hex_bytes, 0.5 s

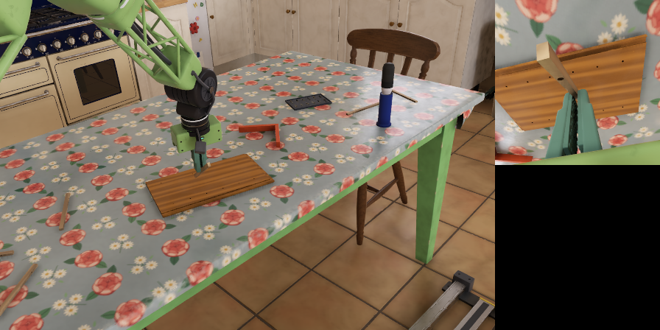R -160 556 951, -5 99 14, -89 2 -45, 4. Base. Camera 633, -4 50 87, 100 7 0

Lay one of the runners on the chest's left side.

6927D88DE7FC44A827FF9800800800
